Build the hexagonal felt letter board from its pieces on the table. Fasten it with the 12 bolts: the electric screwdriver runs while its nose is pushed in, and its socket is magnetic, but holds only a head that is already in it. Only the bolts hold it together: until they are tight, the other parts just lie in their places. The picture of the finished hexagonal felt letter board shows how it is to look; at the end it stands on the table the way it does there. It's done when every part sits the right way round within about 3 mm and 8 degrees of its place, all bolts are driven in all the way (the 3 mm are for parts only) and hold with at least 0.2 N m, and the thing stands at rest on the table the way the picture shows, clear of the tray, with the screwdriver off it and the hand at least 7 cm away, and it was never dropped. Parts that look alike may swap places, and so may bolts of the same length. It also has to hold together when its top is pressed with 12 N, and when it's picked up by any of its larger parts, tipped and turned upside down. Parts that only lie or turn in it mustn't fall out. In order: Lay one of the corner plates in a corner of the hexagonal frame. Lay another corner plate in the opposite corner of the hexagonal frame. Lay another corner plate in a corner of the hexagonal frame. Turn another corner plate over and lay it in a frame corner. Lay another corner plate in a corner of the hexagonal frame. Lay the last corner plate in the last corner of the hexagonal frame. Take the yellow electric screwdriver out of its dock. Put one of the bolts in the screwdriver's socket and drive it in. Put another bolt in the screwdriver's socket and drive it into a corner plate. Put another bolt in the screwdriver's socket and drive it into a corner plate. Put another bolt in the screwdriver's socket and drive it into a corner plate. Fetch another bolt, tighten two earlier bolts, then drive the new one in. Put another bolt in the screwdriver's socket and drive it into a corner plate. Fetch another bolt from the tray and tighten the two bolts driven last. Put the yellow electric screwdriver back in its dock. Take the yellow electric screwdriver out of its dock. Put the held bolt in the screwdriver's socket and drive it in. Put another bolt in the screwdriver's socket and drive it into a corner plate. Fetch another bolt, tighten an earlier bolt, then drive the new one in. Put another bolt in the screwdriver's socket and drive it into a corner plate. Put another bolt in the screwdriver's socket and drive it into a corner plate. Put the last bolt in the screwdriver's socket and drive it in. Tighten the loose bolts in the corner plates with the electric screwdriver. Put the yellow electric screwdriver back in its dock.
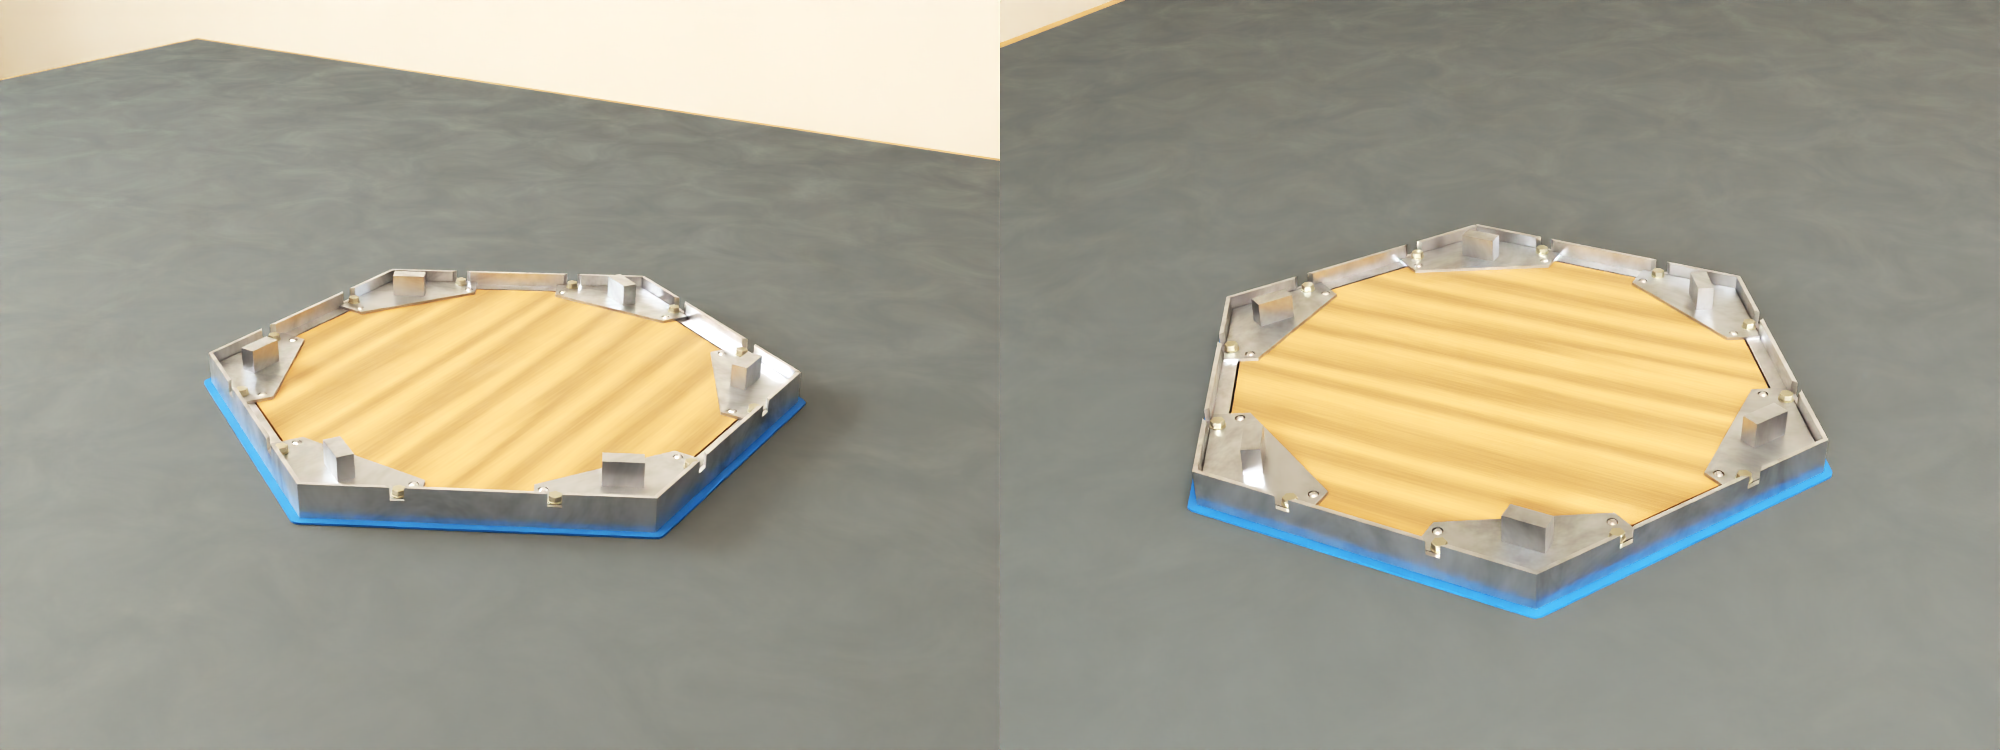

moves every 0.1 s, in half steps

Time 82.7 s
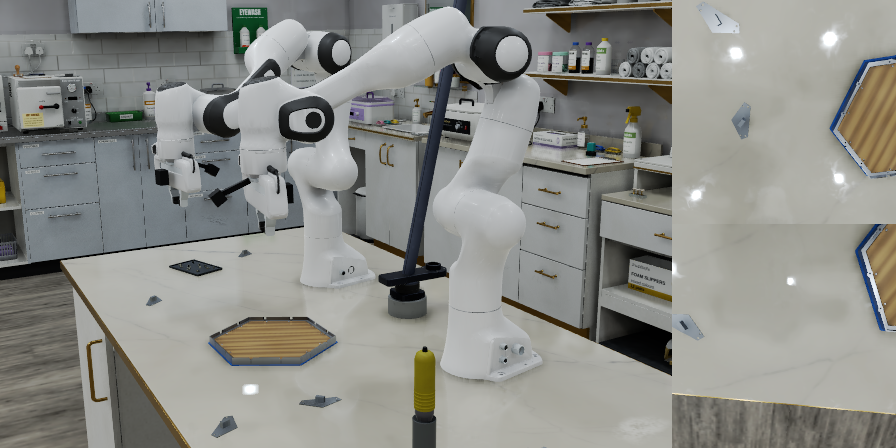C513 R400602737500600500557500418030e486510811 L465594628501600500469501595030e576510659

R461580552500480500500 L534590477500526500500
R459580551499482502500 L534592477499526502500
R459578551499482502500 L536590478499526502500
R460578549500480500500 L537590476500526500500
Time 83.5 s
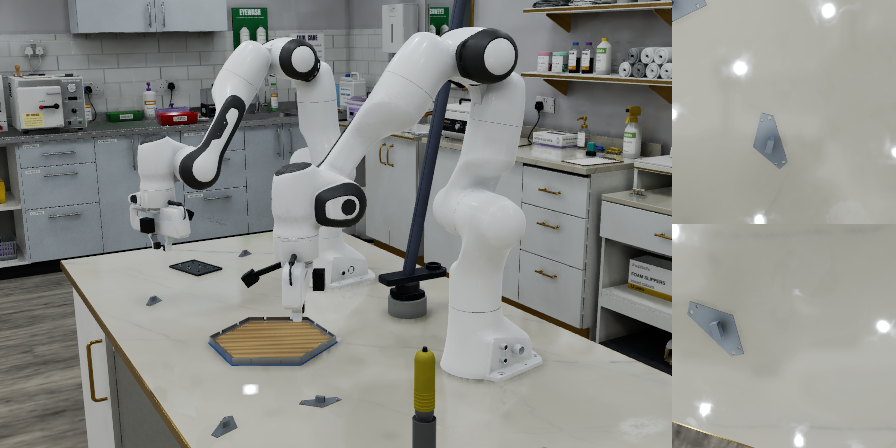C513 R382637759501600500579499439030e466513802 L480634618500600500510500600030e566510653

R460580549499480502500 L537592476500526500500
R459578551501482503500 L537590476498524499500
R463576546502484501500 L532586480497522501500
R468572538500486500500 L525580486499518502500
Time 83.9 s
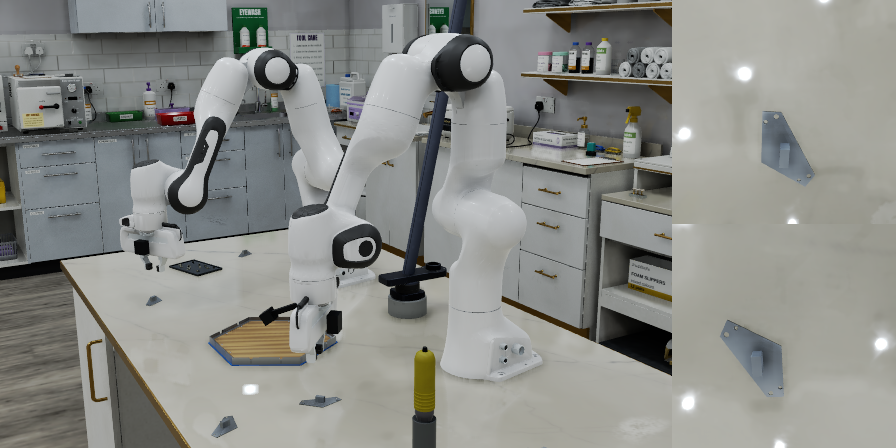C513 R373653770501600501587499451030e452520798 L487653614501600500528500596030e552512646

R478562525499490502500 L516568490500512500500
R487548516 L508552493500506500500
R493532505 L504532496
R496518503 L503518499
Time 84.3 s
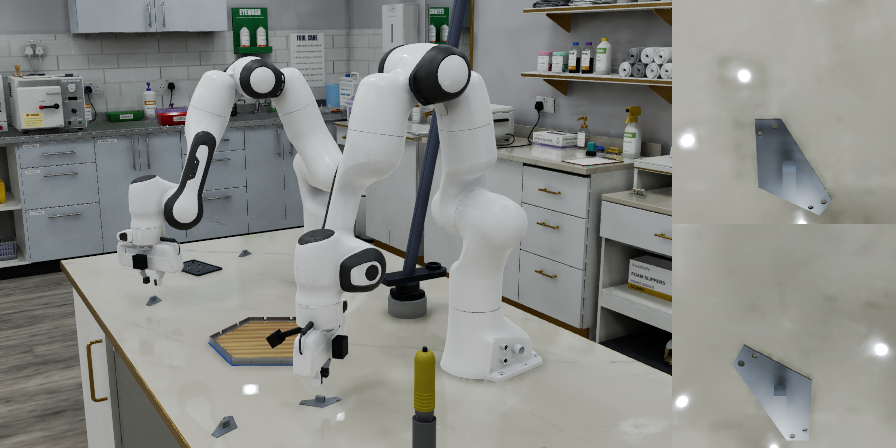C513 R371662772500600500589500454030e443525796 L489663612501600500532500595030e541517640

R500508500
R500502500500500500500
hold
hold
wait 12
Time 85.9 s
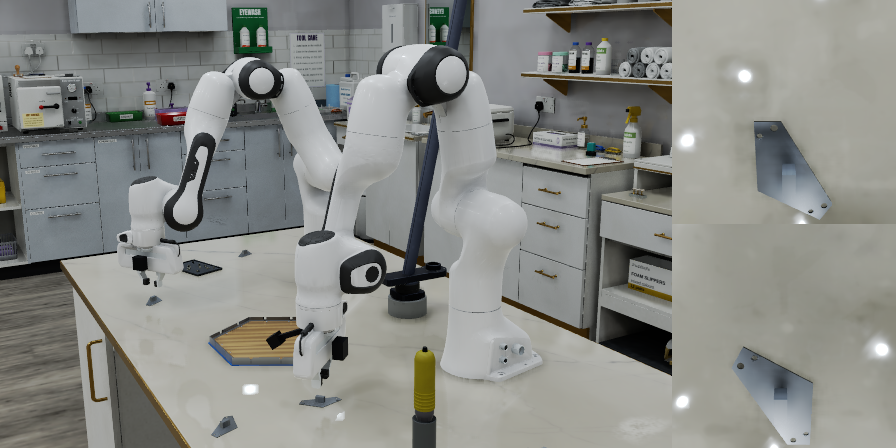C513 R371663773500600500589500454030e442526796 L489663613500600500532500595030e540517640

L498504499
L497510501
L498518504
L498524504
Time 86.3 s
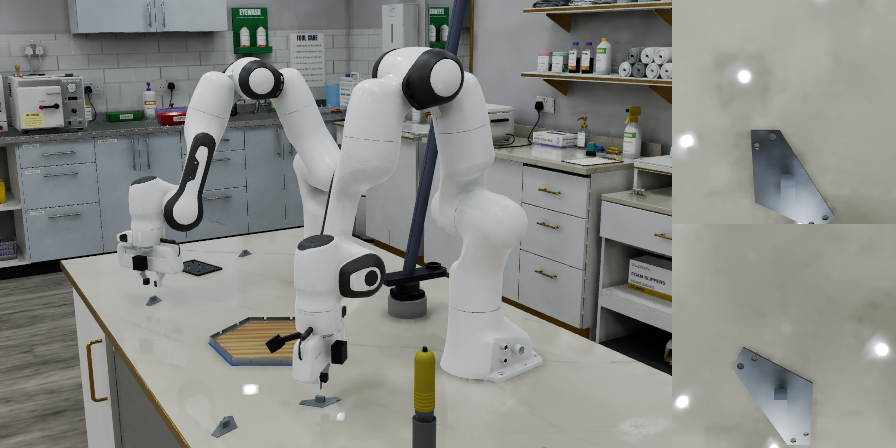C513 R371663773500600500589500454030e442526796 L489666613501600500532500595030e537518639

L498528504
L498528504
L499524502499500502500
L502518501
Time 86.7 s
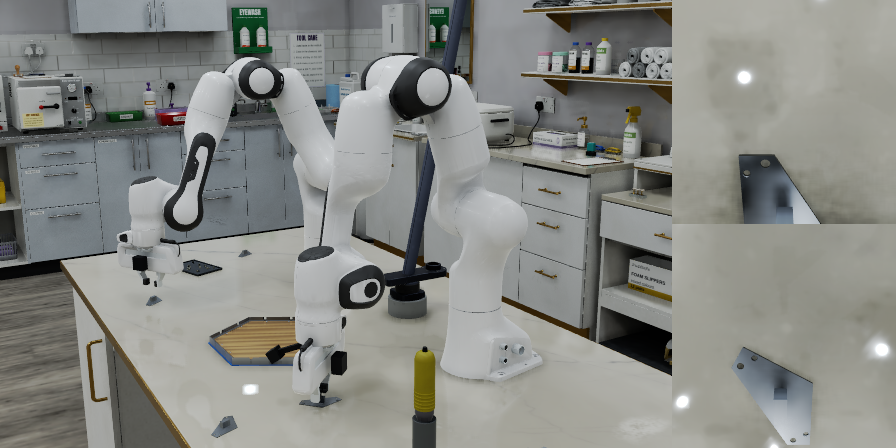C513 R371663773500600500589500454030e442526796 L488672613500600500532500595030e531522636

L500510500
L499504502
hold
hold
L501500498500500500470
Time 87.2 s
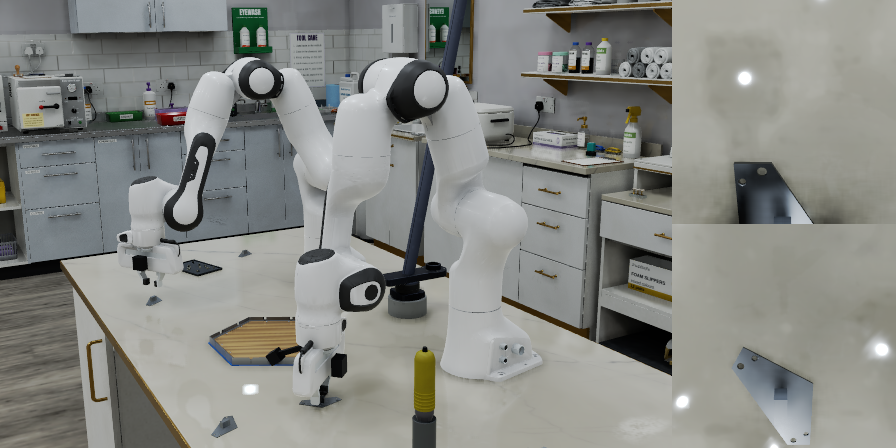C513 R371663773500600500589500454030e442526796 L488673614500600500532500595030e530523635

hold
L500500500
hold
hold
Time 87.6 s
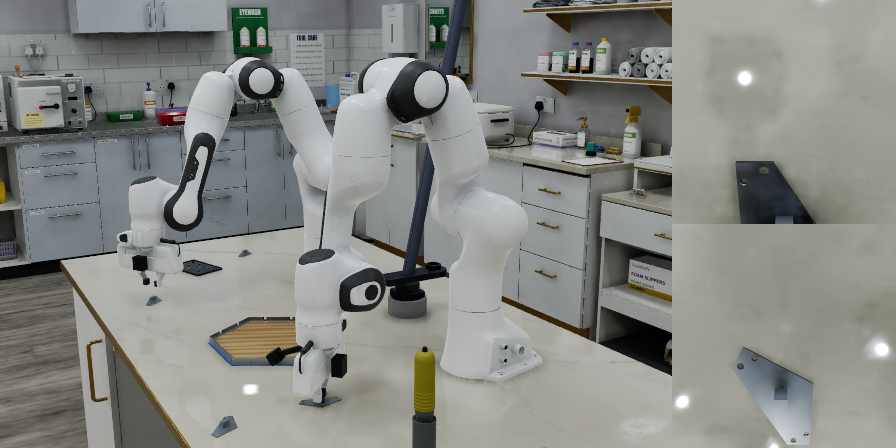C513 R371663773500600500589500454030e442526796 L488673614500600500532500595007e530523635

hold
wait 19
L500494500
L499488502500498500500
L496480509500496500500
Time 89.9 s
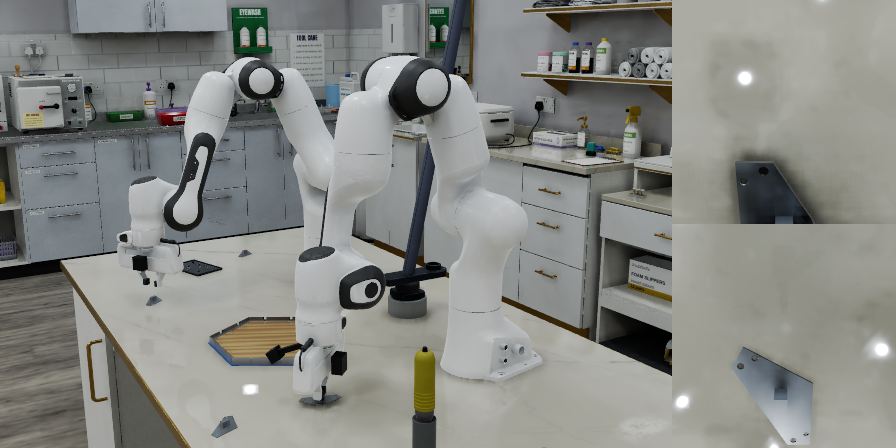C513 R371663773500600500589500454030e442526796 L488672614500600500532500595007e531522636

L491474522500496500500
L484472541500494500500
L478476558500490500500
L475482577501488498500
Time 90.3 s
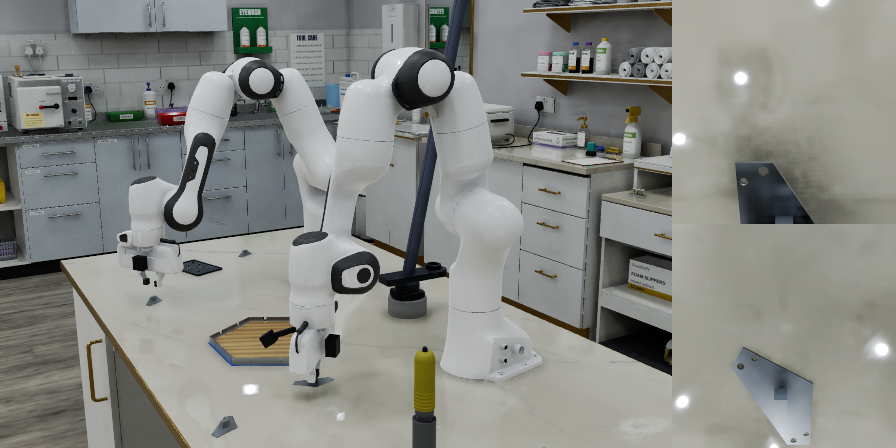C513 R371663773500600500589500454030e442526796 L484666624500600500525500597007e535519643

L473486589501488498500
L474488597500488500500
L477488596500488500500
L478488597500488500500
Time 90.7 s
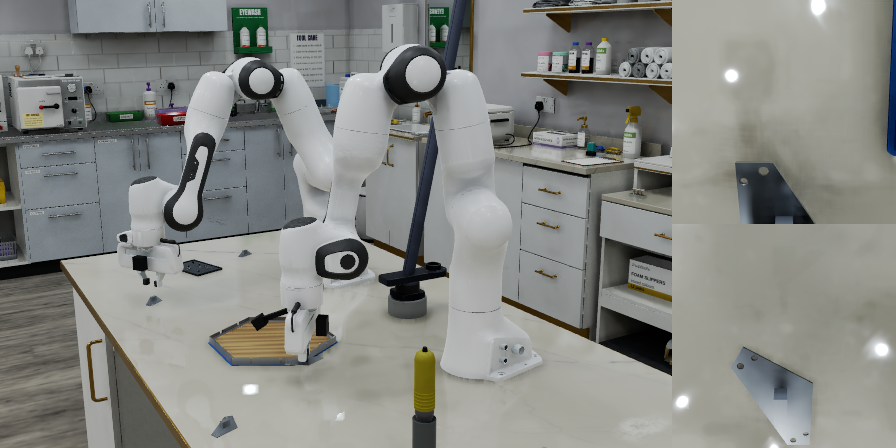C513 R371663773500600500589500454030e442526796 L479663645500600499515501599007e536517651

L477488594502488501500
L477494585502490501500
L478500574503490499500
L486508555501492498500
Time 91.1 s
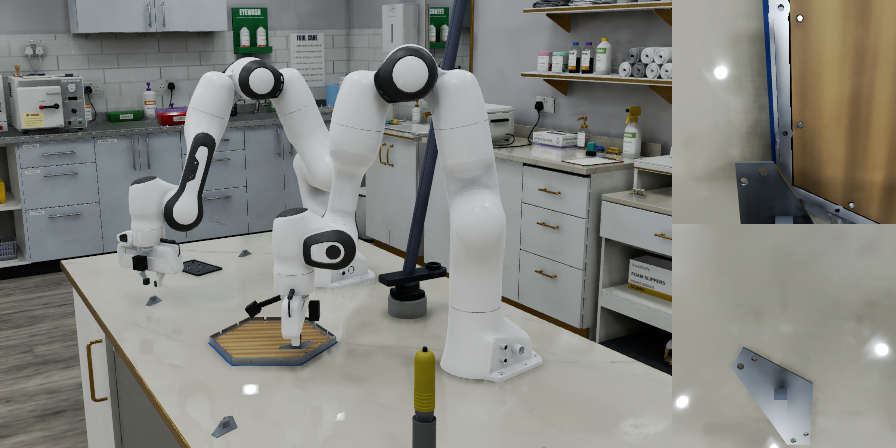C513 R371663773500600500589500454030e442526796 L474662662500600499506500600007e536517658

L488512537
L495514518
L497510505502500501500
L500504500
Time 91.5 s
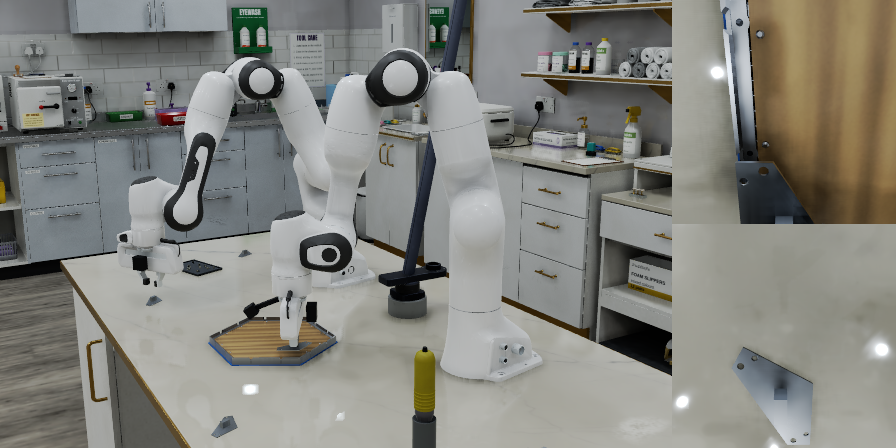C513 R371663773500600500589500454030e442526796 L473665666500600500505500600007e533519660

L500502500
hold
hold
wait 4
L500500500500498500500
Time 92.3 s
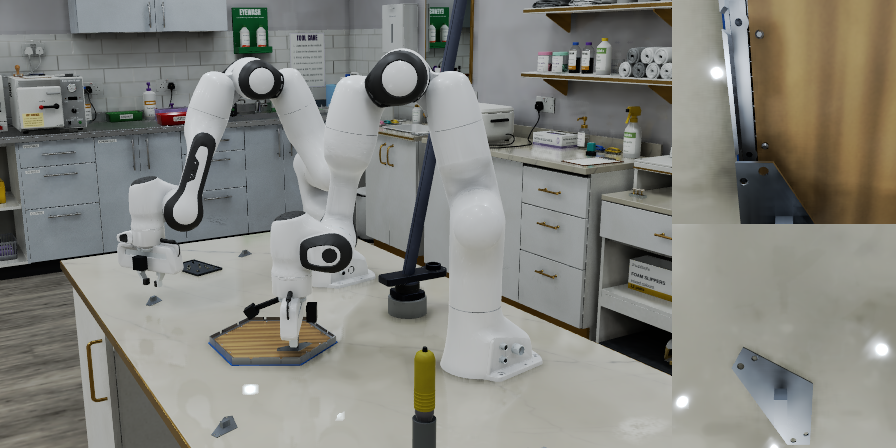C513 R371663773500600500589500454030e442526796 L473665666500600500505500600007e532519660

hold
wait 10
L500502500
L500506500
L497512501
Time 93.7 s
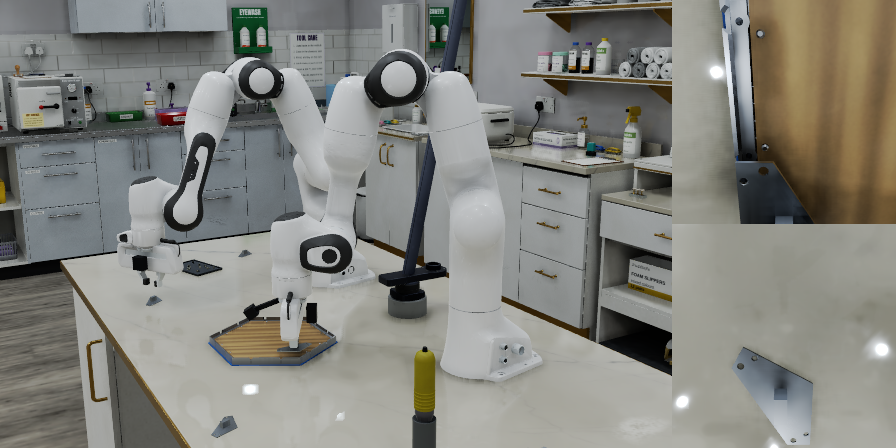C513 R371663773500600500589500454030e442526796 L473666666500600500504500600007e532520660

L497512501
L499508502
L499506502500498500500
L500508500
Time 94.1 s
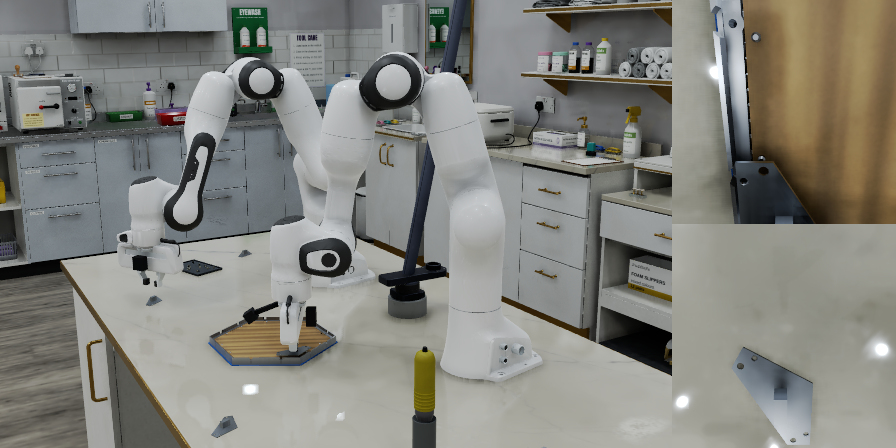C513 R371663773500600500589500454030e442526796 L473668666500600500504500600007e529521661

L501508498
L501506498
L501504498
L501504498
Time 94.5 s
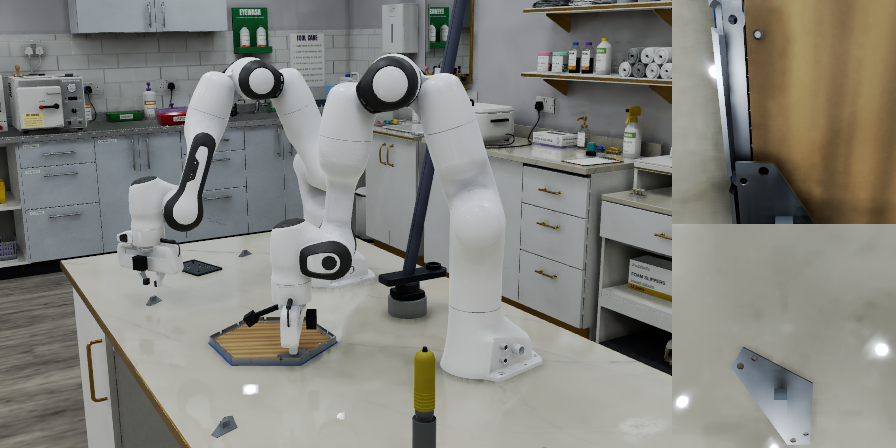C513 R371663773500600500589500454030e442526796 L473669666501600500503500600007e528522661

L501504498
L500504500
hold
L500502500
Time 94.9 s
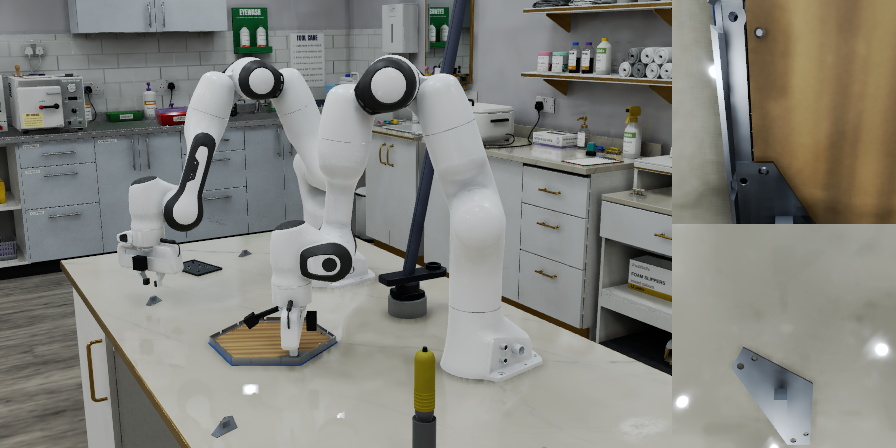C513 R371663773500600500589500454030e442526796 L473670666501600500503500600007e527523661

L500504500
hold
hold
L500502500
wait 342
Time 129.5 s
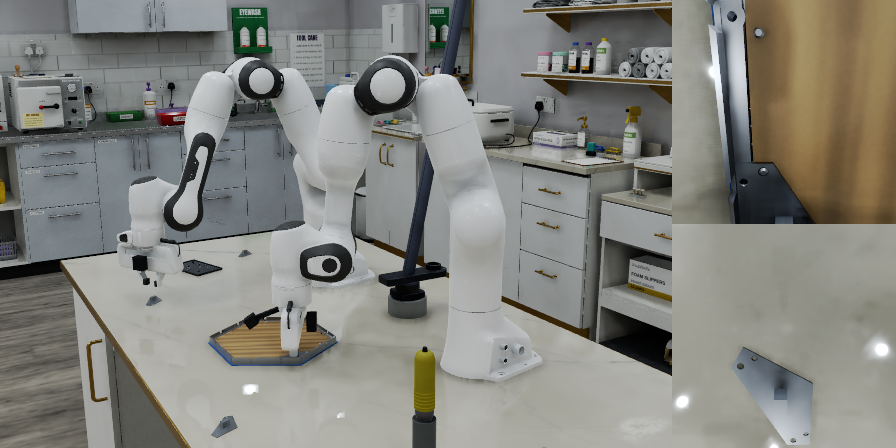C513 R371663773500600500589500454030e442526796 L473670666500600500503500600007e527523661

R500504500
R500510500
R499520502
R498526504
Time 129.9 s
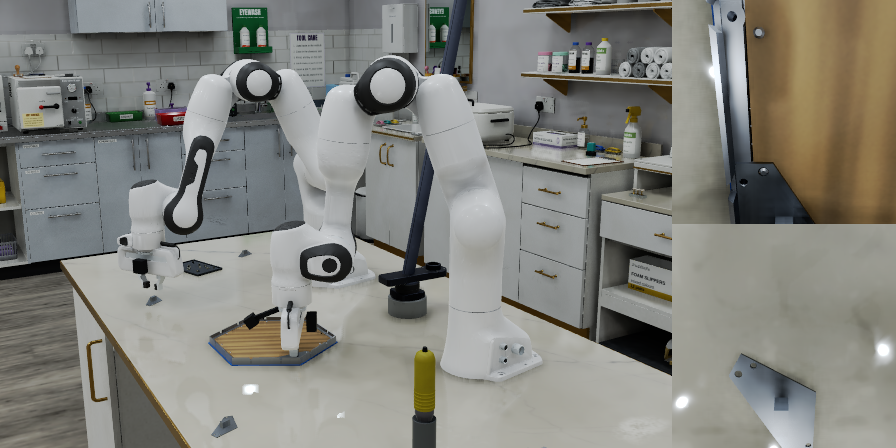C513 R371666773500600500589500454030e441527795 L473670666500600500503500600007e527523661

R500530504
R501530503
R499522502
R499516502
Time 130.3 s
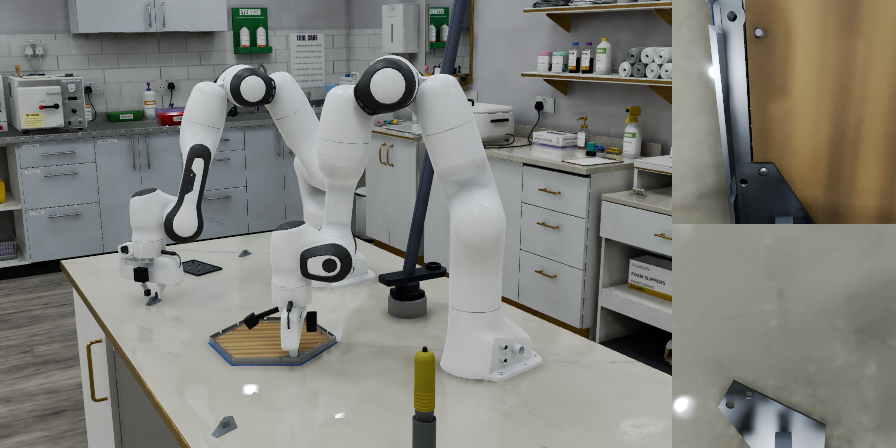C513 R371672773500600500589500454030e437531794 L473670666500600500503500600007e527523661

R500508500
R502506501
R500502500
hold
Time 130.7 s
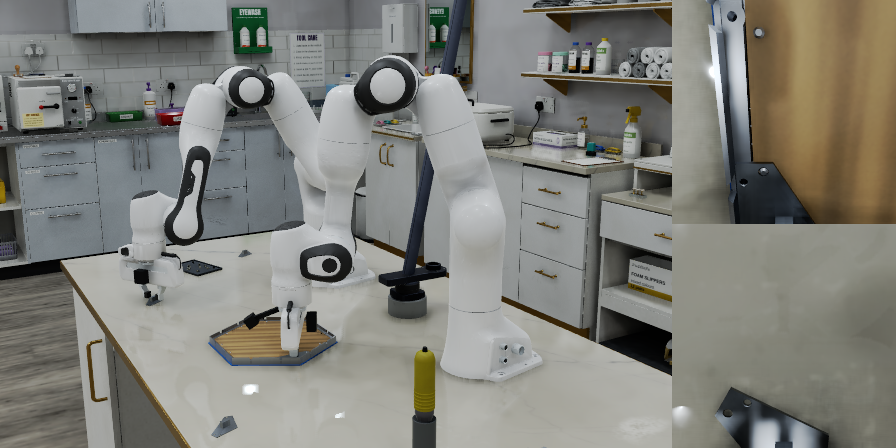C513 R371673773500600500589500454030e436532794 L473670666500600500503500600007e527523661

hold
R500500500500500500470
hold
hold
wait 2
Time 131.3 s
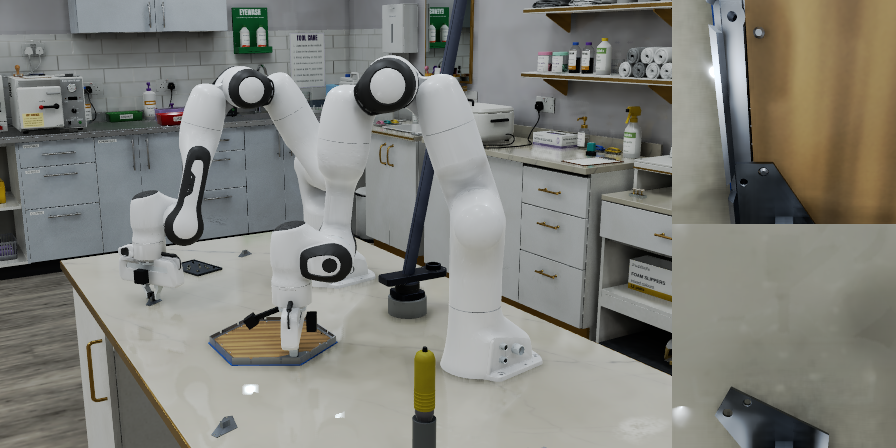C513 R371673773500600500589500454007e436532794 L473670666500600500503500600007e527523661

hold
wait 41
L500502500500500500514
L500502500500500500507
hold
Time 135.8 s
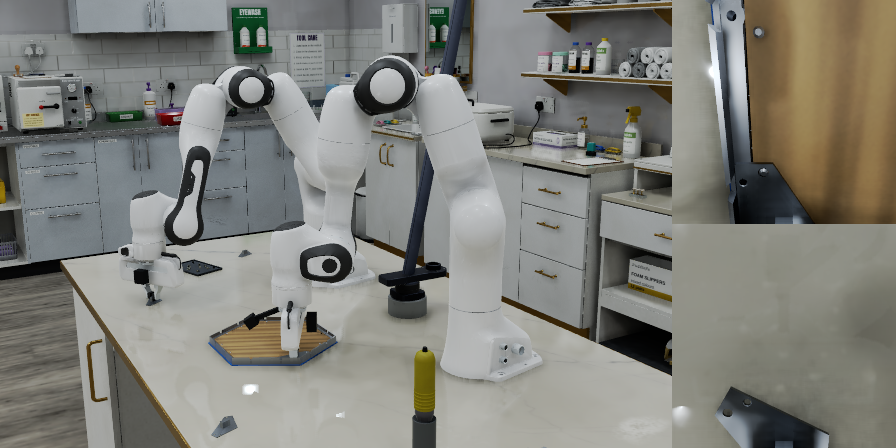C513 R371673773500600500589500454007e436532794 L473671666501600500503500600020e527523661

hold
hold
R500496500
R500490500
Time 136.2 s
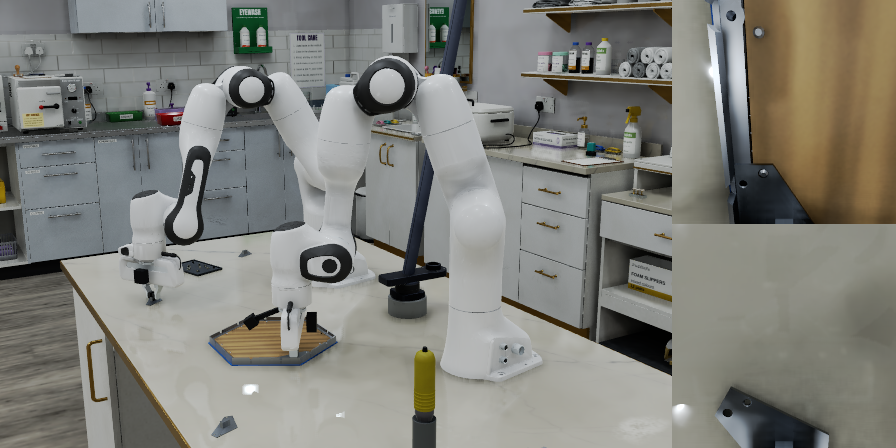C513 R371673773500600500589500454007e436531794 L473671666500600500503500600014e526523661

R505482494500492500500 L500498500
R515476488500482500500 L500494500
R531474478500470500500 L500486500
R548474466500458500500 L502478501
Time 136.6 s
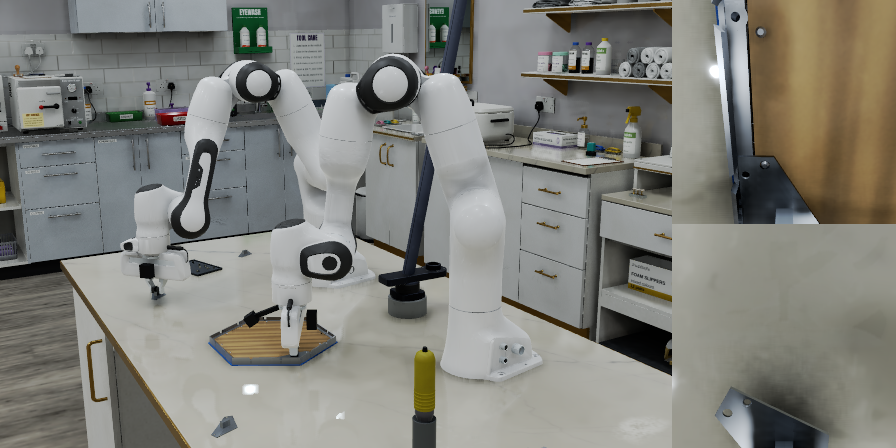C513 R376668770500600500595500470007e440528795 L473669666500600500503500600014e528522660

R564480452500446500500 L500470500
R575488444500440500500 L499464497498498499516
R582494440500440500500 L495464484498494499500
R582496438499440497500 L488468470500488500500
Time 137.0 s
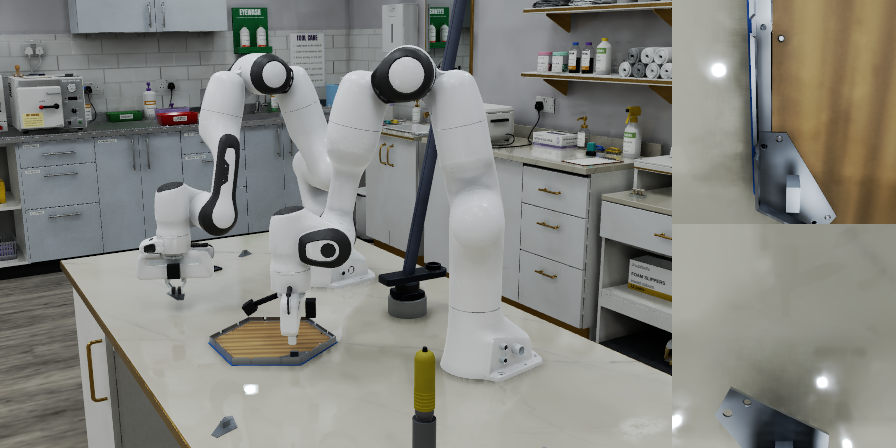C513 R392665758499600500599501515007e447523794 L472661663500600499500501600029e535518660

R581494438499438497500 L481476448500480500500
R581494438500438500500 L472484430500476500500
R580494435500438500500 L470492413500472500500
R578494434501440498500 L467496405500470500500
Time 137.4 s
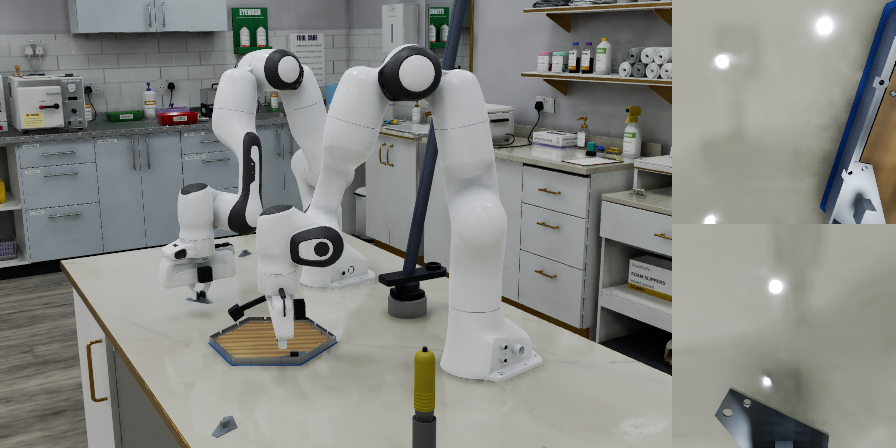C513 R410664744499600501581500559007e453521792 L467658647500600499481501598030e536517655

R576492433499440497500 L468498403500470500500
R579494432498438499500 L465498404500470500500
R581494433500438500500 L465498404500468500500
R583492437500440500500 L466498402500468500500
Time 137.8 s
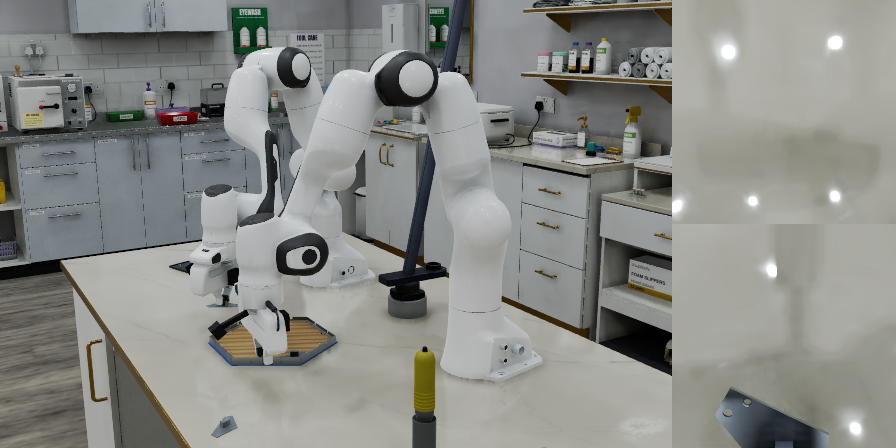C513 R427662729499600501545500589007e458520788 L459658626501600500458500591030e531520650

R582494445498442499500 L466498402499470502500
R578500452499446497500 L464498402499470502500e469522482
R565508463501456498500 L464498403500470500500
R548514475500468500500 L464500406498470499500
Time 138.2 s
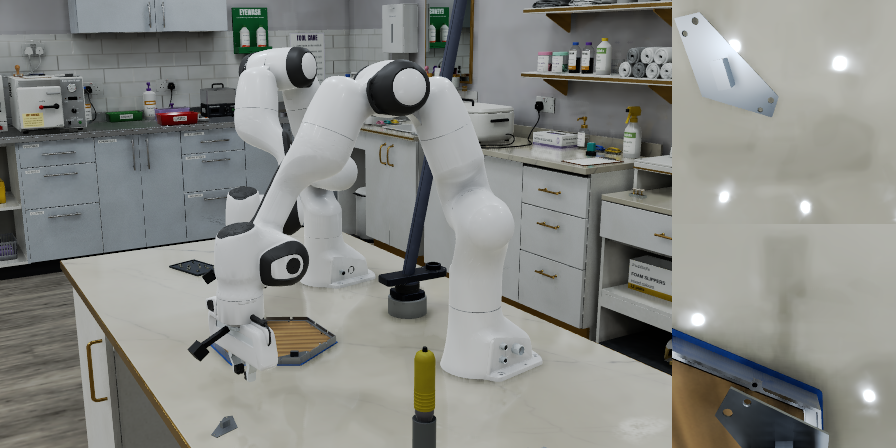C513 R443663720499600501509499600007e461520785 L451657605501600500438500579030e524525645

R527516487498482499500 L468504412497472501500
R510514494498492499500 L472510423499476502500
R504508497 L480518443499482502500
L487524464499490502500
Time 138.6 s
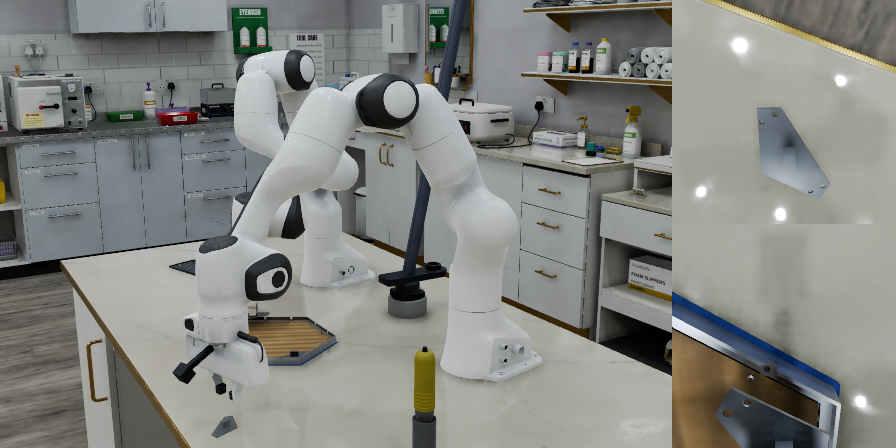C513 R446665718499600500503500600007e459522782 L446660590501600500426500568030e518531640

R500500500 L492522485500496500500
L496516494498498499500
L497510501
hold
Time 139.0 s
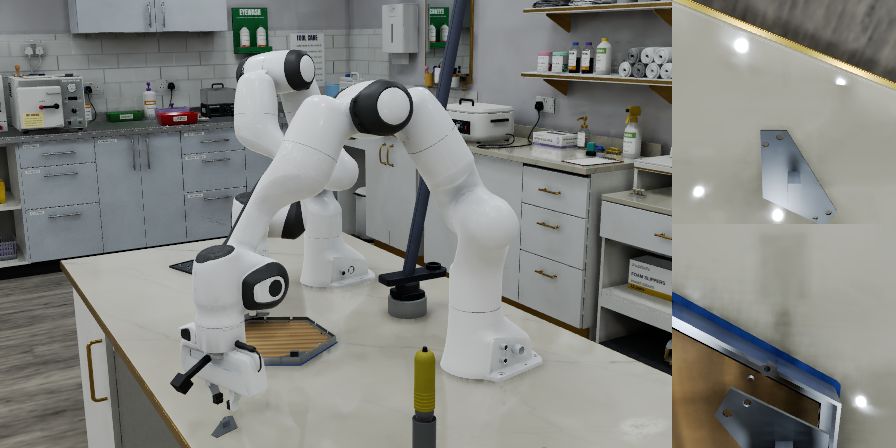C513 R445665718499600500503500600007e459522782 L445663588501600500425501566030e515534639

hold
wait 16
R499502502
R498506504
R498510504
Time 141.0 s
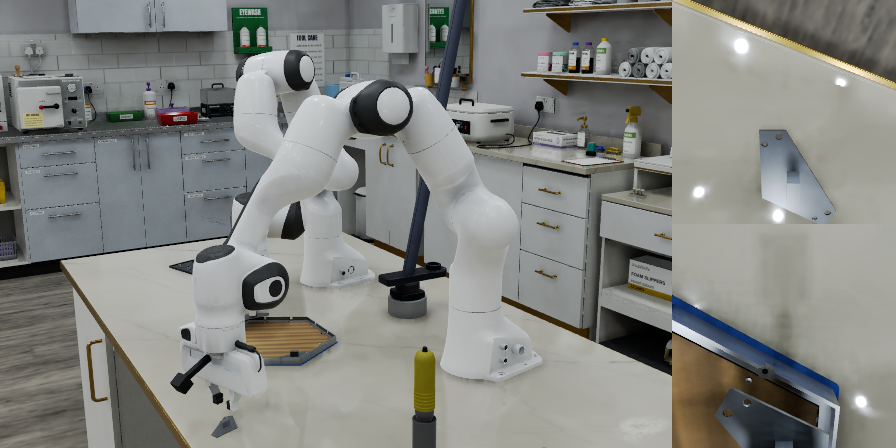C513 R445666719499600500503500600007e459522781 L445663589501600499425501567030e515534639

R497510505502502501500
R498508504
R499506502500500500500
R499506502
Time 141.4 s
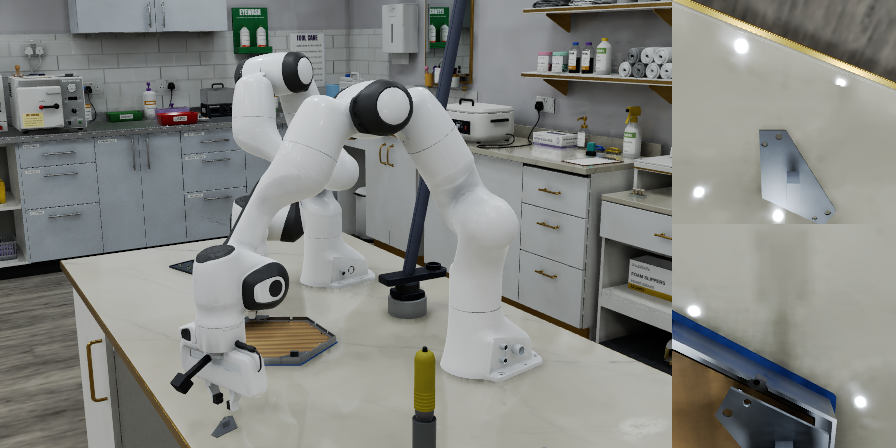C513 R445668720499600501504500600007e458523780 L445663589501600499425501567030e515534639

R499508502
R499508502
R499506502
R499504502
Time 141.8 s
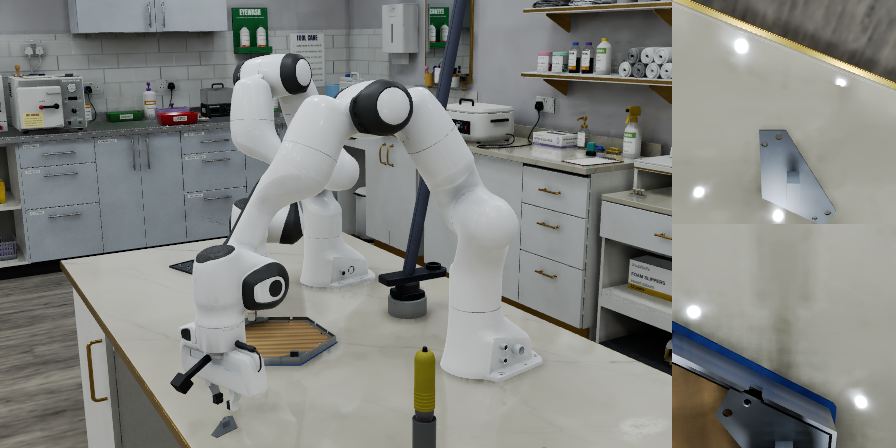C513 R445669720499600500504500600007e457524779 L445663589501600499425501567030e515534639

R499504502
hold
R500504500
hold
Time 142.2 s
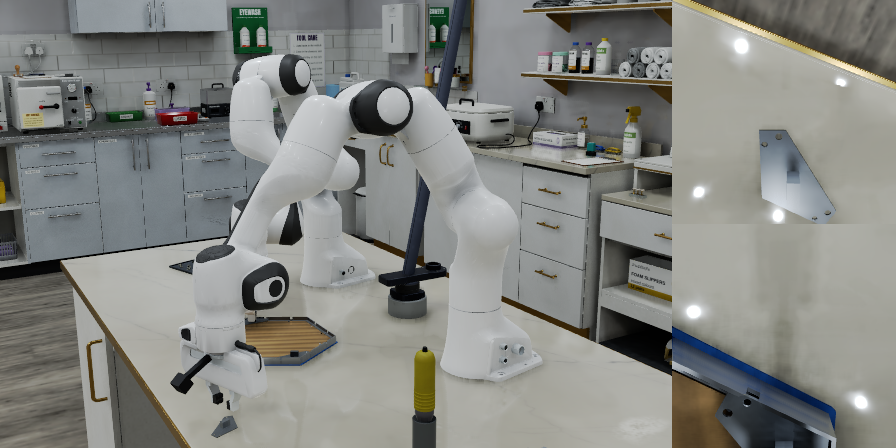C513 R444670720499600500504500600007e457525778 L445663589501600499425501567030e515534639

R500504500
hold
R500502500
hold
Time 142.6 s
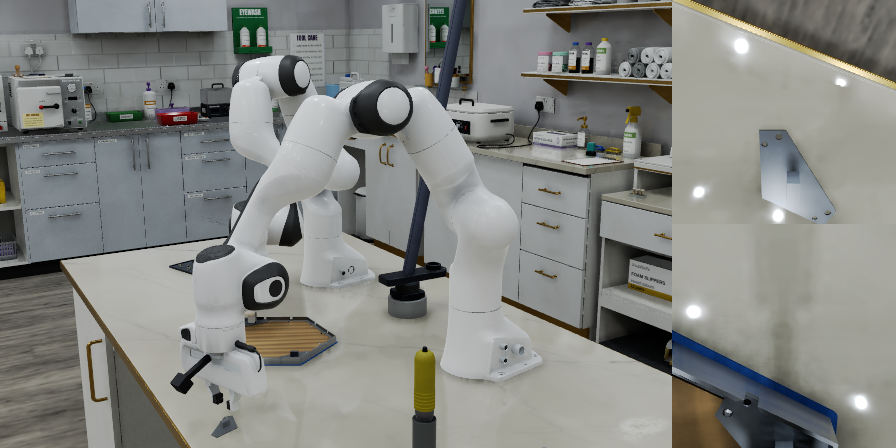C513 R444671720499600500504500600007e456525778 L445663589501600499425501567030e515534639

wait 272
L500504500
L499508502
L498518504
L497524505
